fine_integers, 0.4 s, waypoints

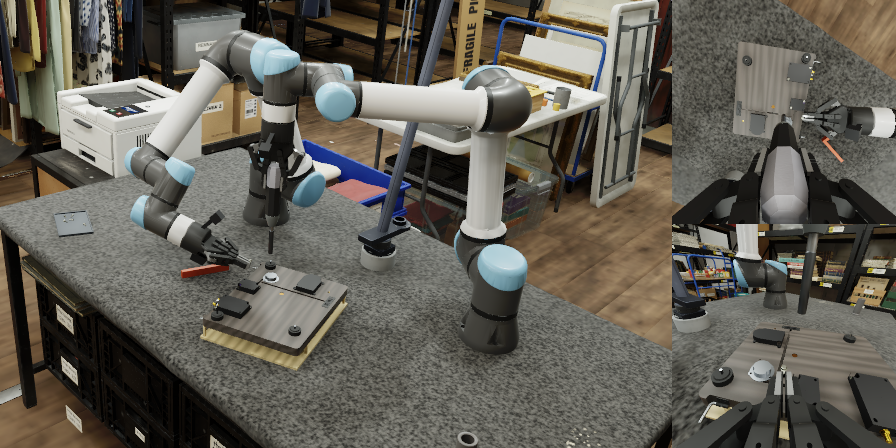R 436 -97 113, -48 82 -32, 85 53 8, 2. L 407 -21 357, 2 1 -100, 50 -87 0, 32. Camera 1482 1122 1032, -67 -59 -44, -69 72 9
43607,-9743,11256,-9082,-17471,-7540,204,40720,-2121,35656,-30303,-8113,-266,3230

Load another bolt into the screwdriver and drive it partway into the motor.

42496,-4685,11728,-9237,-16211,-7579,0,40720,-2110,35782,-30305,-8115,-246,2235
